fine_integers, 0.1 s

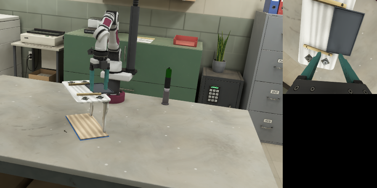R 471 64 224, 0 0 -100, -71 70 0, 60. Camera 1778 473 669, -94 -15 -32, -19 98 9
47099,6378,22376,-12162,28963,-61,6015

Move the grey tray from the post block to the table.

42469,5069,22476,-10888,29468,-61,6015
